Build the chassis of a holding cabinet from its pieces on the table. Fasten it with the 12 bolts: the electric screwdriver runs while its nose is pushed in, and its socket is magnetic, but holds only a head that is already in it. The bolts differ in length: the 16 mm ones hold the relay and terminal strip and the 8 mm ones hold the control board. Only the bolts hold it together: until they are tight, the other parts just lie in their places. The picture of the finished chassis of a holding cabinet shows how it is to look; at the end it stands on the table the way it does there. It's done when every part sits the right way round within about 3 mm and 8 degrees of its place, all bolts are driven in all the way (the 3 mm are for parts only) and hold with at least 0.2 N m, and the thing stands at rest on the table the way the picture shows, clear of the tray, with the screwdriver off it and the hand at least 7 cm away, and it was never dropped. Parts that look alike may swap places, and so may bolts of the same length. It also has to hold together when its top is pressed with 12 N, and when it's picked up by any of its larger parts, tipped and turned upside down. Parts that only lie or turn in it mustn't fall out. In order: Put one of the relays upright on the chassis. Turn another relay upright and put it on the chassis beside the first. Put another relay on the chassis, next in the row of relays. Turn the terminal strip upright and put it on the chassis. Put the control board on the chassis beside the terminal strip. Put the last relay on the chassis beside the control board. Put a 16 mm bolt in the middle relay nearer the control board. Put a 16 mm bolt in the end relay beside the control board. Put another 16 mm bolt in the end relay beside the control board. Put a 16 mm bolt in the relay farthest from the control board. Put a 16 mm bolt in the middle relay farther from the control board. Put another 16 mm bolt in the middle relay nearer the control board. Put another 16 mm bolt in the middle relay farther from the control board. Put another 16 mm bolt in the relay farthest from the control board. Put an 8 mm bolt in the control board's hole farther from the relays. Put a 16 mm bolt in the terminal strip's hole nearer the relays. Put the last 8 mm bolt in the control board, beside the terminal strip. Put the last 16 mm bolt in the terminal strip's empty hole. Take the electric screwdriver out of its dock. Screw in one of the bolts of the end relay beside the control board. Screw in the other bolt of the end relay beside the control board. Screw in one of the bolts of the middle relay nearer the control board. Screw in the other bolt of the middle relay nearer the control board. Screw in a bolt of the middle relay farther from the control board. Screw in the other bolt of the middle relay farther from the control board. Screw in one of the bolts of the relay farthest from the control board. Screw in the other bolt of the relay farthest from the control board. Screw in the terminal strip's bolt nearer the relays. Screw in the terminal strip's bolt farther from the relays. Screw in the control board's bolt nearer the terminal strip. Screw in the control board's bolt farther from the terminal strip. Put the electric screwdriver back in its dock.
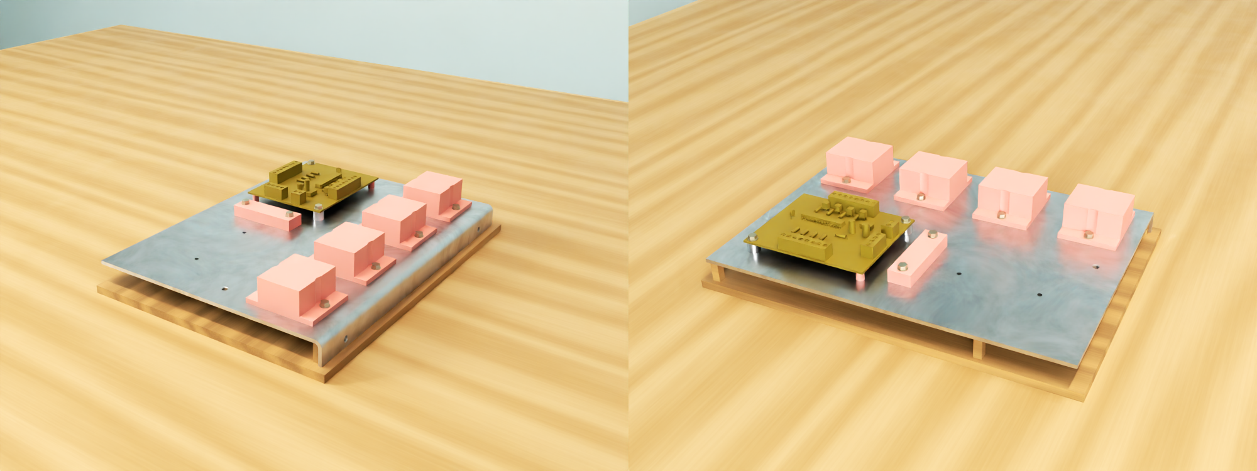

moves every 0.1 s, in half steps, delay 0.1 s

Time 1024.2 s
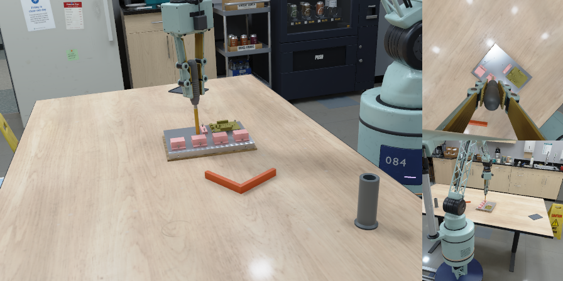C522 R482590573500600499574501568031e567426579

R501512498502500501500
R501508498
R500504500
R500502500
hold
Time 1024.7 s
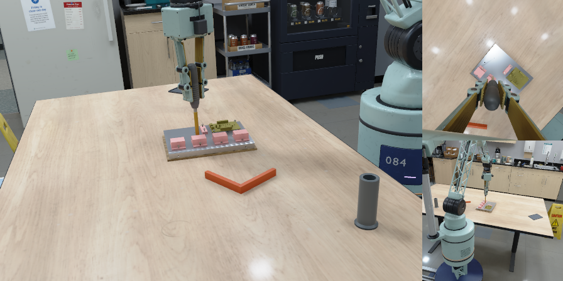C522 R482593573499600499574501568031e566426579

hold
hold
hold
hold
hold
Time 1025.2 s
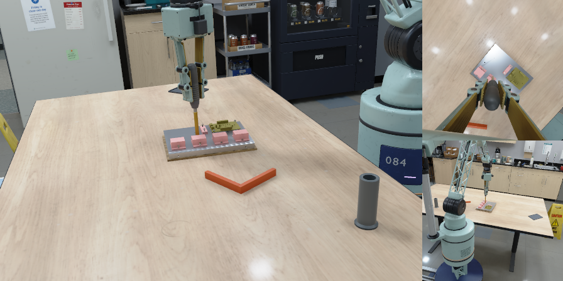C522 R482593573499600499574501568031e566426579

hold
hold
hold
hold
R500504500
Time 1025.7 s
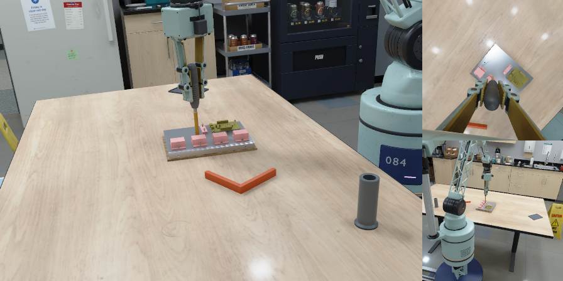C522 R482593573499600499574501568031e566426579

R500508500
R500510500
R500510500
hold
R500506500
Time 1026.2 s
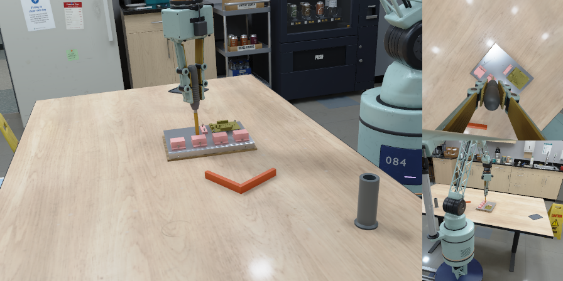C522 R482594573500600499574501568031e565427579

R500508500
hold
R500508500
R500508500
R500510500
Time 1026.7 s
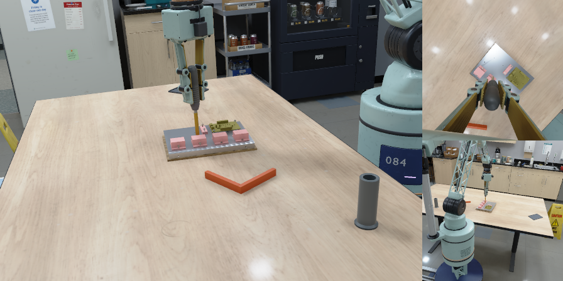C522 R482595572500600499574501568031e565427579

hold
R499510502
hold
hold
R500510500
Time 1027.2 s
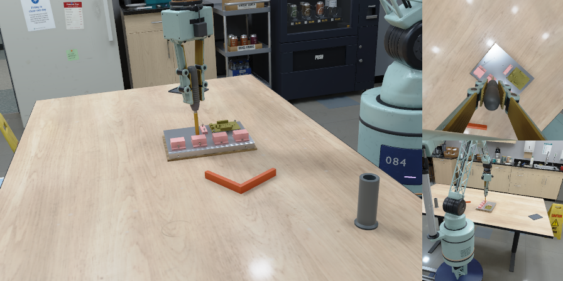C522 R482595573500600499574501568031e565427579

hold
hold
hold
R500510500
hold
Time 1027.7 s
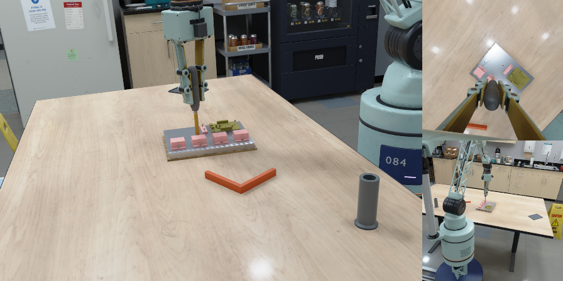C522 R482595573500600499574501568031e565427579

hold
R500510500
hold
hold
R500510500
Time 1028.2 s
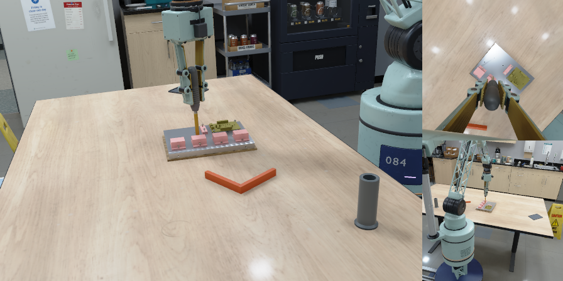C522 R482595572500600499574501568031e564427579

hold
R500510500
hold
R502512501
hold
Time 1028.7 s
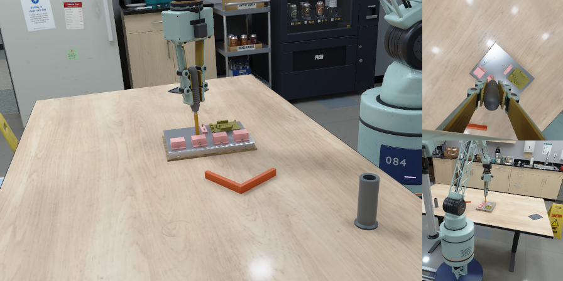C522 R482595572500600499574501568031e564427579

hold
R499510502
hold
R500510500
R500512500
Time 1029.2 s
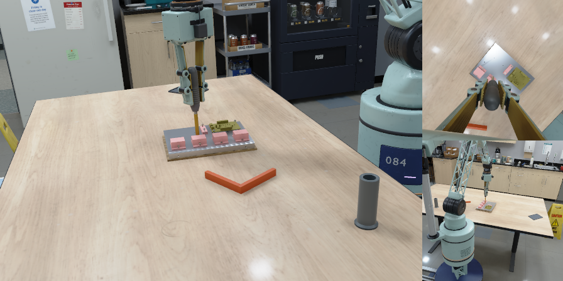C522 R482596573500600499574501568031e564427579

hold
hold
hold
hold
hold
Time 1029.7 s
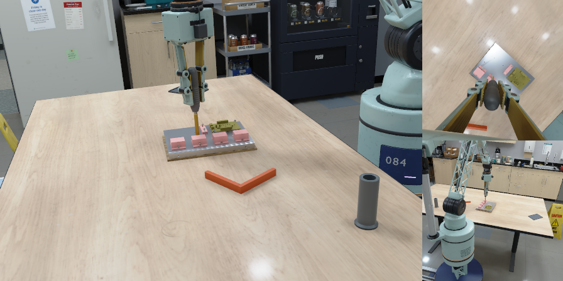C522 R482596573500600499574501568031e564427579

hold
R500512500
hold
hold
hold
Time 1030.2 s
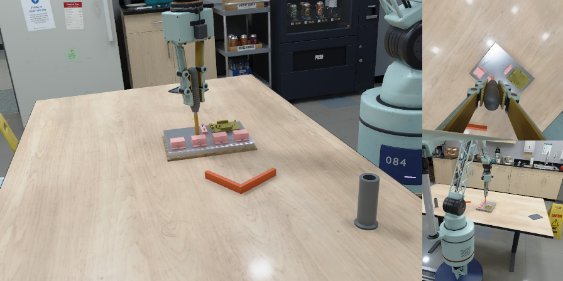C522 R482596572500600499574501568031e564427579

hold
hold
R502512501
hold
hold
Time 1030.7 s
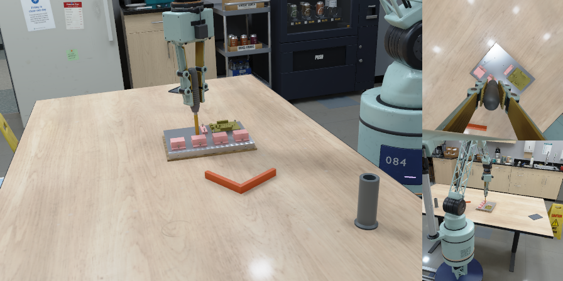C522 R482596573499600498573502568031e564427579

hold
hold
hold
hold
hold
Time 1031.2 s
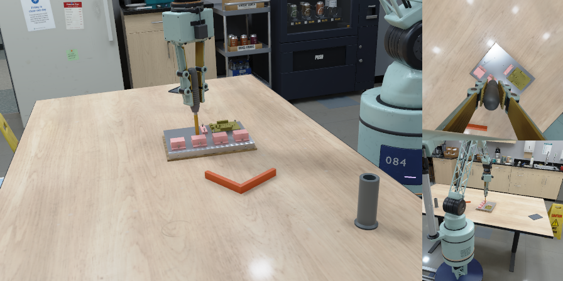C522 R482596572499600498574502568031e564427579

hold
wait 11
R502508501501498498500
R502502501501496498500
R502498501503494499500
R502496501
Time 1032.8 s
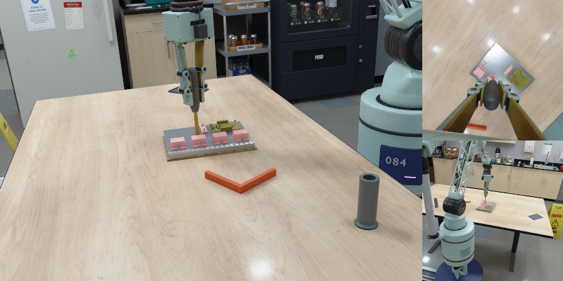C522 R482596572499600498572502569031e564427579

R502492501
R501484503
R502472501
R500464500500500500500
R501466498
